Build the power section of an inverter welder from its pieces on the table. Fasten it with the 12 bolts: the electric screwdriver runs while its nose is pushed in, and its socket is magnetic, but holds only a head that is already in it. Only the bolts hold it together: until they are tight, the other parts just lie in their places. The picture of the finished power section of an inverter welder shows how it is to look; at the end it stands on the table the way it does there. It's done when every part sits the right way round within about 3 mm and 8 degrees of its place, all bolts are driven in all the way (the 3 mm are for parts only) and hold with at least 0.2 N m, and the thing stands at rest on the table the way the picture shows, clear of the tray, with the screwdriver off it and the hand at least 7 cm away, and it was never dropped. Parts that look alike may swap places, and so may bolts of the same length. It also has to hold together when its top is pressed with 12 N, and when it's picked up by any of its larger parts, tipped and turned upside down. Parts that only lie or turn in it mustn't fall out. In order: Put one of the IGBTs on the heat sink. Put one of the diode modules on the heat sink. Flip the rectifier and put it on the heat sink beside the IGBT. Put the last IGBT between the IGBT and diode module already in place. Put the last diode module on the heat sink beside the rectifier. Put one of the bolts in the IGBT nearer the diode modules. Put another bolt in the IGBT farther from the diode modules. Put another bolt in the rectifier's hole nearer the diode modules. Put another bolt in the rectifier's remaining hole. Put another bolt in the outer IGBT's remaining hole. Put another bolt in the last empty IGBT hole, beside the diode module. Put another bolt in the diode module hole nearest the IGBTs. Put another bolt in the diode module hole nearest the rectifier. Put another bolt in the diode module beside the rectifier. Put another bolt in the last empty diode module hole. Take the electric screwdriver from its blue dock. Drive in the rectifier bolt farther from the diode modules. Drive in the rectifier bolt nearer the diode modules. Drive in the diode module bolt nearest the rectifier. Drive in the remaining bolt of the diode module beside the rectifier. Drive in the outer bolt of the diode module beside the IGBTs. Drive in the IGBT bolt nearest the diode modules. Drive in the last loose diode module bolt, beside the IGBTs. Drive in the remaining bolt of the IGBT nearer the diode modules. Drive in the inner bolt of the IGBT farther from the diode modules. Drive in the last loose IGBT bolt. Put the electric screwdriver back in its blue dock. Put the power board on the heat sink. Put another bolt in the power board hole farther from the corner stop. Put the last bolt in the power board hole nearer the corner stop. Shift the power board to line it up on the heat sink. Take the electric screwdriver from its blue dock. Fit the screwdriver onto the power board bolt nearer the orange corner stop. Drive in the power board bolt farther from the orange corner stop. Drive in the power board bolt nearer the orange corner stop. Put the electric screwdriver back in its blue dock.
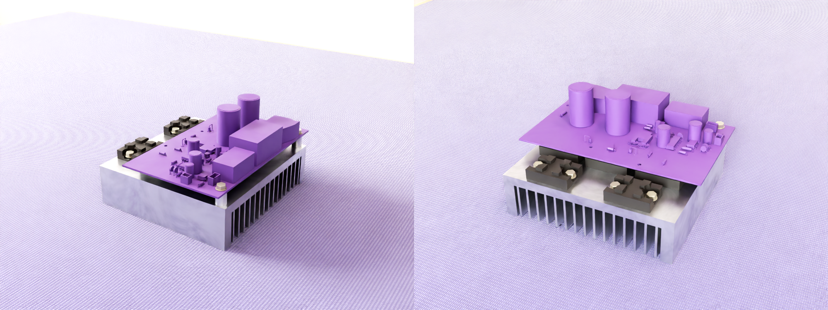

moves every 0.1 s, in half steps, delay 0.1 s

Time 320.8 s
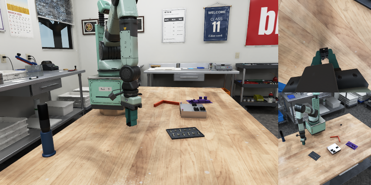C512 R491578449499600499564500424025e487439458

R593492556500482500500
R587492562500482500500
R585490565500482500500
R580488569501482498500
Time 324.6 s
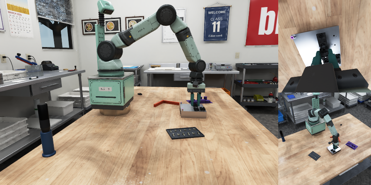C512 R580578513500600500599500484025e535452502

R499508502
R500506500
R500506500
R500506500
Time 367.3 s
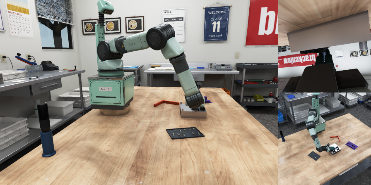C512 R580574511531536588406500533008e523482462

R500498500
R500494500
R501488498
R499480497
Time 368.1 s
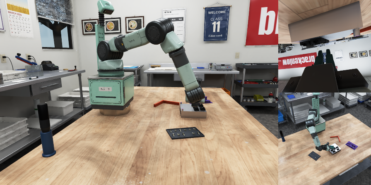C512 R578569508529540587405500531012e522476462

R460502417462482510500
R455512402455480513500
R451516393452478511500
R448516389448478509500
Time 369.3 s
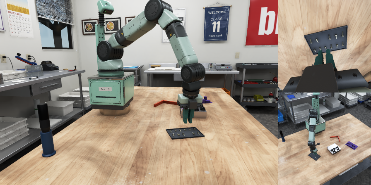C512 R551578445499599516401500490012e522454474

R475526447474490497500
R489522471485494498500
R496518486
hold
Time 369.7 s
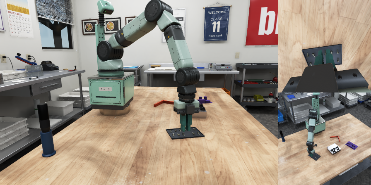C512 R547582436500600501401500483012e522455473

hold
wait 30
R499502502500500500503
R498504511
R497508521
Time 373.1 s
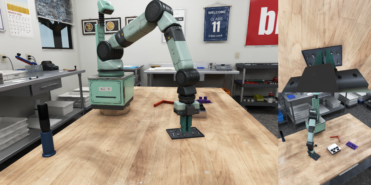C512 R547583435500600500401500483012e522456473

R496512535
R494516538
R495518529
R497518517
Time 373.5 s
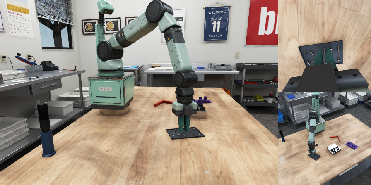C512 R546585441500600500401500483015e523456474

R499516509
R500512504
R500508500
hold
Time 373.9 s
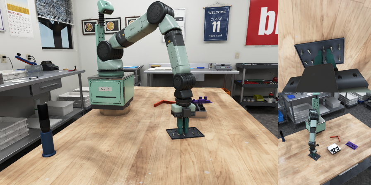C512 R546589444500600500401500483015e524457474

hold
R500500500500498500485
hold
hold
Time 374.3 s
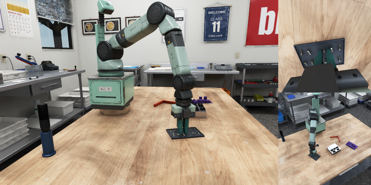C512 R546589444500600500401500483015e524458474

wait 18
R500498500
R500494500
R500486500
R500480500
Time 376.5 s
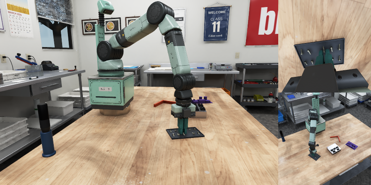C512 R546588444500600500402500483008e524458474

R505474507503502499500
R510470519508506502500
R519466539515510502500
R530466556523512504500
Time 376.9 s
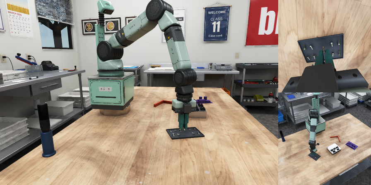C512 R547583446499600504401500485008e523454476

R539468576531516502500
R547472590537520503500
R551474596541522501500
R554474603542522499500
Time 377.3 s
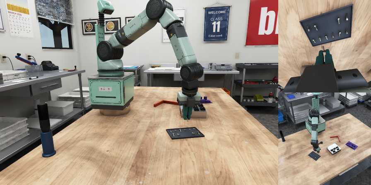C512 R555577462499597526400500498008e523451479

R552476597541522496500
R554480598541522496500
R553482596542524495500
R552484597542524492500
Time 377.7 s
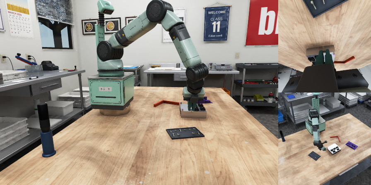C512 R566572483507585552401500513008e524454477

R553486593540522491500
R549490584537520492500
R542498571531518490500
R532506556523514492500
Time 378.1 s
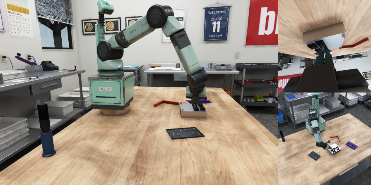C512 R576569501520567571404500528008e524459473

R519510534515508495500
R511512518
R503510506
hold
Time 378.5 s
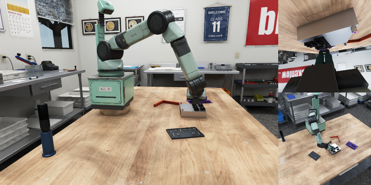C512 R580571507526560576405500532008e524465470

hold
hold
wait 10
R501504498
R501510498
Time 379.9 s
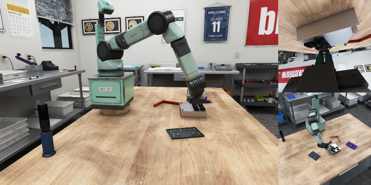C512 R580572508526560575405500532008e524465470

R501514498
R500512500
R500508500
R502506501
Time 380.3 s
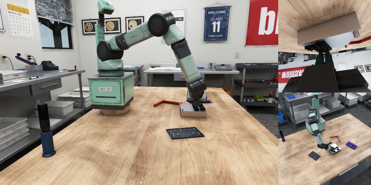C512 R580574507526560576405500532008e525467469

R501504503
R501504503
R500504504
hold
R500504504503500499500
R500502504506500497500
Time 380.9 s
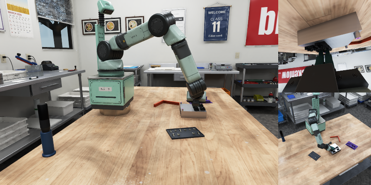C512 R580574508526560575405500532008e525468469

R499502502512502495500
R498500499520502493500
R498498496526500492500
R499498495528498491500
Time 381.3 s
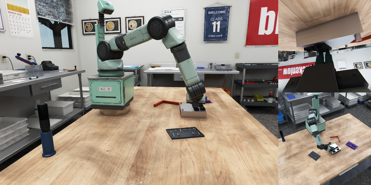C512 R580575508528553580406500533008e524472466

R499498495526500492500
R499500497517500494500
R499498497509500496500
R501498498504500498500
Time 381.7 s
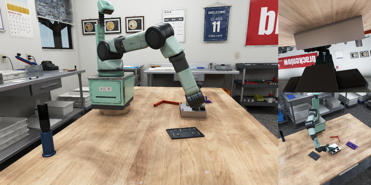C512 R580574507530538588406500533008e521481460

R500500500
hold
hold
hold
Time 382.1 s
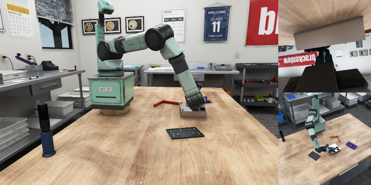C512 R580574507531536588406500533008e521482460

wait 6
R500500500500500500514
R500500500500500500504
hold
R500496500
R500492500
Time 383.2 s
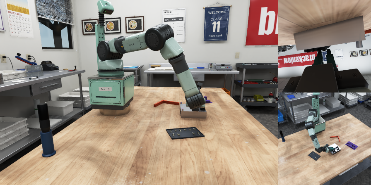C512 R580574507531536588406500533016e521482460

R499482497
R499476495497500501500
R495474481491498504500
R491478464483494506500
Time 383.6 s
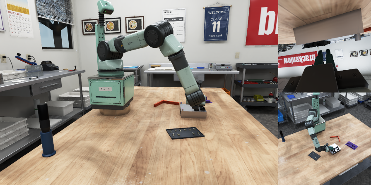C512 R579570506531537588406500533012e520479460

R484486440472488509500
R479498421459486511500
R475508403448484514500
R474516390444482514500
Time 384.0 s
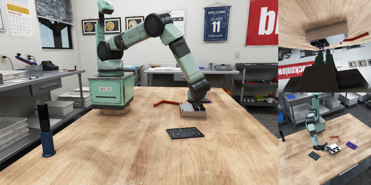C512 R576568493521558579403501526012e521469464

R472520380439480513500
R471522379440480512500
R472524377439480509500
R470526381440480507500
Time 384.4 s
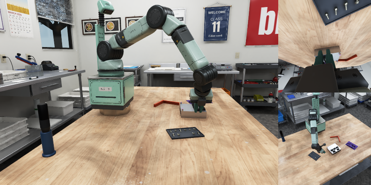C512 R570572469506586550401500512012e523461471

R470530381440480504500
R475532388445482503500
R480534407455486502500
R486534432466490499500
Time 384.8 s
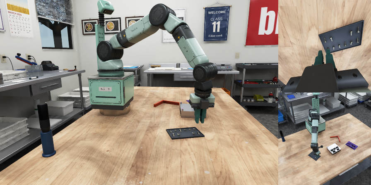C512 R565578445500599514400500499012e527459477

R493528461478494499500
R496520479488496500500
R499510495496498500500
R499504497
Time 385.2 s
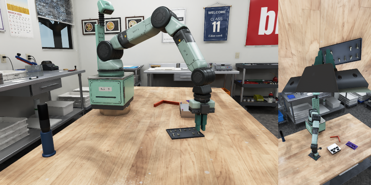C512 R564583438500600501400500495012e529462478

hold
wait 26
R500500500500500500503
R500502507499500497500
R500504516500500493500
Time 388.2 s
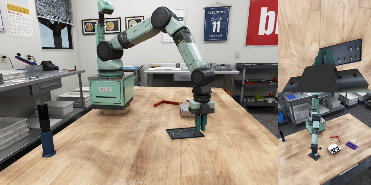C512 R564583438500600500400500495013e529462478

R500510528502500489500
R501514535502500485500
R501516535501502487500
R500516523499502490500
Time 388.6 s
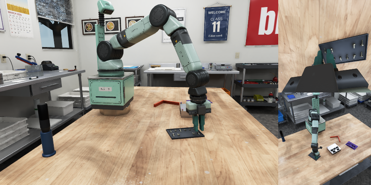C512 R564586444509600501401509495015e527460477

R500516512
R499516502501500498500
R500512500
R501506498
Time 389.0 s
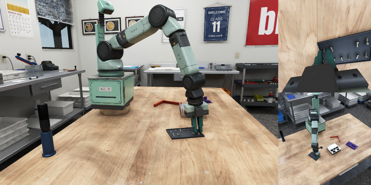C512 R564589445512599501401512496015e526460475

hold
hold
R500502500500500500485
hold
hold
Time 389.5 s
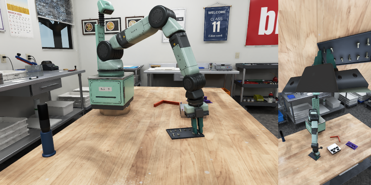C512 R564589445512599501401512496015e526461474

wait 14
R499500502
R499498502
R499492502
R500484500
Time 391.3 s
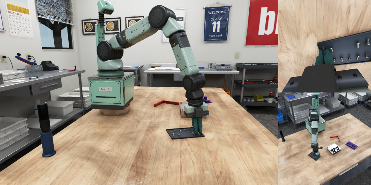C512 R564589446512599501401512496008e526461475

R501476503
R505470515506502501500
R513466530513504501500
R522464554524508502500
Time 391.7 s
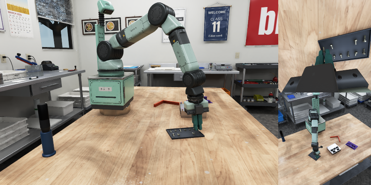C512 R564585447512599502401512496008e525457476

R530462575532512505500
R537466595539516504500
R539470604543516502500
R544470611548518500500
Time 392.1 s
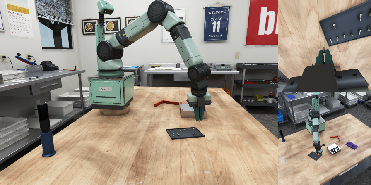C512 R569577461510597521401509506008e525455478

R545472609548516500500
R549476607548516498500
R547482606549516496500
R546486605546516492500
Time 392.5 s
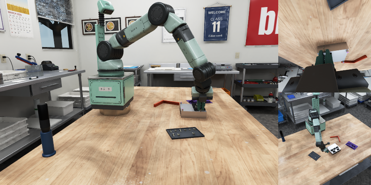C512 R579572483514585550402504520008e525457477

R541492600543514493500
R534498582536512493500
R526506559526508494500
R518510536516506496500
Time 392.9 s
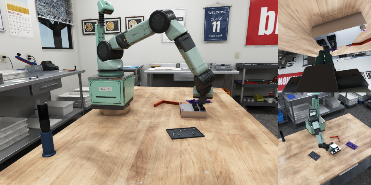C512 R586570501522569569404501529008e526465472

R509512517
R504508505503502499500
R501504503501500498500
hold
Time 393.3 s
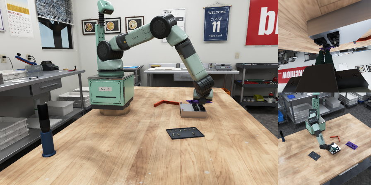C512 R589572508526560575406500533008e527470471

hold
hold
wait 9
R500506500
R500512500
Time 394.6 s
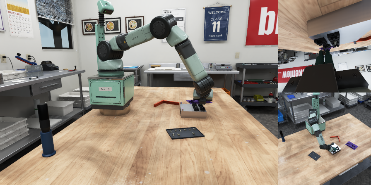C512 R589572508526560575405500533008e527470471

R500514500
R500510500
R500508500
R500508500
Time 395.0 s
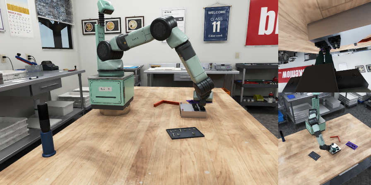C512 R589574508526560575405500533008e527472470

R501506503
hold
hold
R501502503
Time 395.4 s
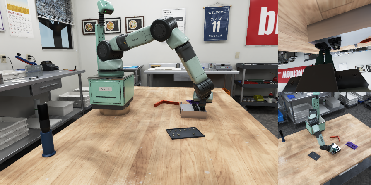C512 R589575509526560576405500533008e528472470

R501500503503500499500
R502498501505500499500
R499498497515500495500
R498498496523500492500
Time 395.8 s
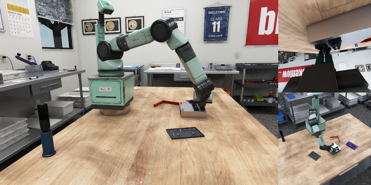C512 R589575509527559576405500533008e528473470

R497500494527500490500
R498498492528500491500
R499498495523500492500
R499500497515500495500
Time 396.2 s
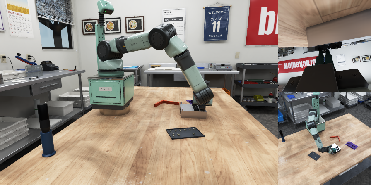C512 R589575508529543585405500533008e525483464

R500500500506500497500
R500500500
hold
hold
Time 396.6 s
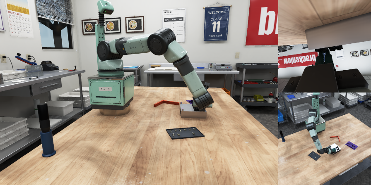C512 R589575508530536588405500532008e524487462

hold
hold
hold
hold
hold
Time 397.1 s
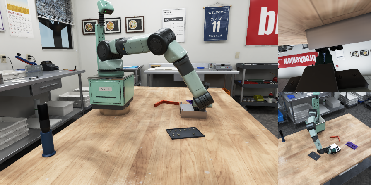C512 R589575507530536588405500532008e524487462

hold
hold
hold
hold
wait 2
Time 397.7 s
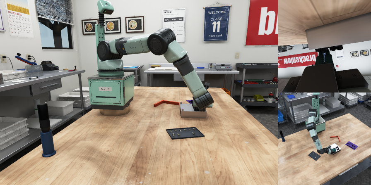C512 R589575507530536588405500532008e524487462

hold
hold
hold
hold
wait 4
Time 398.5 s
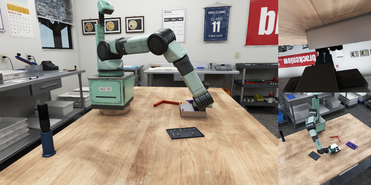C512 R589575507530536588405500532008e524487462

hold
hold
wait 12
R500500500500500500514
R500500500500500500504
